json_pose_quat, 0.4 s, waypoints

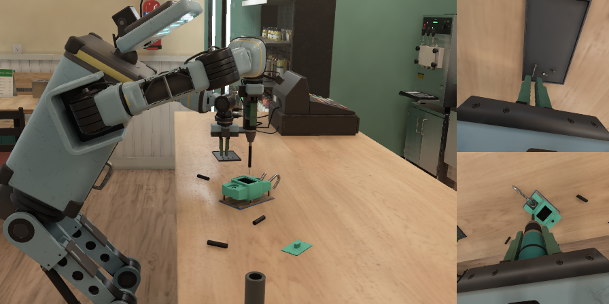R 519 27 256, 1 1 -100, 1 -100 -1, 37. L 468 455 34, -1 0 -100, 100 1 -1, 10. Base. Camera 293 -1575 578, 9 96 -26, 100 -9 2
{"right": {"position": [0.519, 0.027, 0.256], "rotation": [0.004, -1.000, -0.005, -0.005], "gripper": 0.037}, "left": {"position": [0.468, 0.455, 0.034], "rotation": [0.001, -0.702, -0.712, 0.002], "gripper": 0.010}, "base": [0.000, 0.000, 0.000]}

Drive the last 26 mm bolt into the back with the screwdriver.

{"right": {"position": [0.518, 0.029, 0.252], "gripper": 0.000}}
